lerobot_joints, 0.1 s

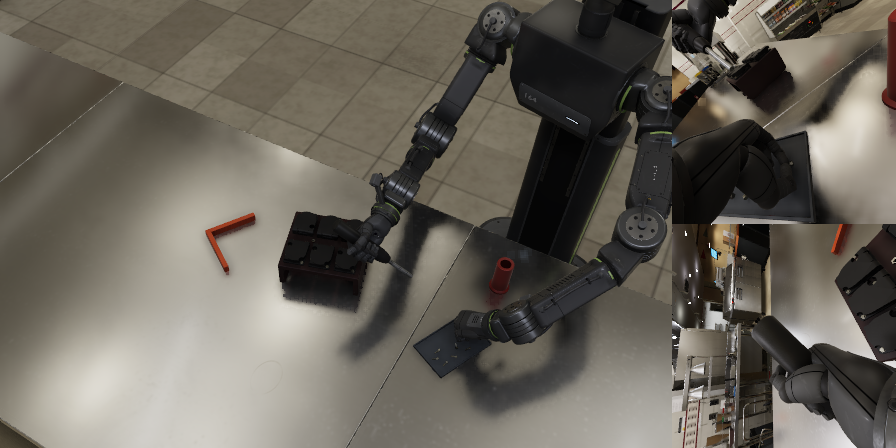R joints 38 4 -25 78 0 -33 150, 733 -47 225, 72 64 24, 62 -45 -65, 0, tips 30 55 86, 16 30 60, 4 28 60, -7 25 56, -18 25 53. L joints 68 29 -89 49 121 -58 -69, 595 163 9, -12 -4 -99, -27 96 0, 0, tips 15 -33 90, 16 -44 91, 5 -37 56, -8 -35 50, -18 -34 46. Torso joints 688. Base. Camera 1361 515 1326, -45 -46 -76, -71 71 0
{"right_j1.pos": 37.6, "right_j2.pos": 3.9, "right_j3.pos": -24.6, "right_j4.pos": 77.9, "right_j5.pos": 0.3, "right_j6.pos": -33.1, "right_j7.pos": 150.2, "right_grip.pos": 0, "right_thumb_x.pos": 29.8, "right_thumb_y.pos": 54.8, "right_thumb_z.pos": 85.6, "right_index_x.pos": 16.4, "right_index_y.pos": 29.6, "right_index_z.pos": 59.7, "right_middle_x.pos": 4.4, "right_middle_y.pos": 28.3, "right_middle_z.pos": 59.6, "right_ring_x.pos": -7.4, "right_ring_y.pos": 24.7, "right_ring_z.pos": 56.4, "right_little_x.pos": -18.0, "right_little_y.pos": 24.6, "right_little_z.pos": 53.3, "left_j1.pos": 68.4, "left_j2.pos": 29.4, "left_j3.pos": -88.7, "left_j4.pos": 49.0, "left_j5.pos": 121.0, "left_j6.pos": -58.1, "left_j7.pos": -68.8, "left_grip.pos": 0, "left_thumb_x.pos": 14.5, "left_thumb_y.pos": -32.8, "left_thumb_z.pos": 90.0, "left_index_x.pos": 15.9, "left_index_y.pos": -43.7, "left_index_z.pos": 91.4, "left_middle_x.pos": 5.5, "left_middle_y.pos": -37.3, "left_middle_z.pos": 56.3, "left_ring_x.pos": -8.0, "left_ring_y.pos": -34.6, "left_ring_z.pos": 50.2, "left_little_x.pos": -18.1, "left_little_y.pos": -34.1, "left_little_z.pos": 45.5, "t1.pos": 688.5, "forward.pos": 0.0, "left.pos": 0.0, "turn_left.pos": 0.0}

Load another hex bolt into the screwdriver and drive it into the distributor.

{"right_j1.pos": 37.7, "right_j2.pos": 4.0, "right_j3.pos": -24.7, "right_j4.pos": 78.0, "right_j5.pos": 0.4, "right_j6.pos": -33.6, "right_j7.pos": 150.1, "right_grip.pos": 0, "right_thumb_x.pos": 28.8, "right_thumb_y.pos": 59.8, "right_thumb_z.pos": 82.6, "right_index_x.pos": 18.4, "right_index_y.pos": 36.6, "right_index_z.pos": 45.7, "right_middle_x.pos": 5.5, "right_middle_y.pos": 37.3, "right_middle_z.pos": 48.6, "right_ring_x.pos": -8.6, "right_ring_y.pos": 36.8, "right_ring_z.pos": 43.1, "right_little_x.pos": -18.2, "right_little_y.pos": 34.5, "right_little_z.pos": 37.3, "left_j1.pos": 68.4, "left_j2.pos": 29.4, "left_j3.pos": -88.7, "left_j4.pos": 49.1, "left_j5.pos": 121.0, "left_j6.pos": -58.0, "left_j7.pos": -68.8, "left_grip.pos": 0, "left_thumb_x.pos": 14.5, "left_thumb_y.pos": -34.7, "left_thumb_z.pos": 89.8, "left_index_x.pos": 16.2, "left_index_y.pos": -40.9, "left_index_z.pos": 90.0, "left_middle_x.pos": 5.4, "left_middle_y.pos": -37.4, "left_middle_z.pos": 55.9, "left_ring_x.pos": -8.1, "left_ring_y.pos": -34.6, "left_ring_z.pos": 50.3, "left_little_x.pos": -17.9, "left_little_y.pos": -34.1, "left_little_z.pos": 45.6, "t1.pos": 688.5, "forward.pos": 0.1, "left.pos": 0.0, "turn_left.pos": 0.0}
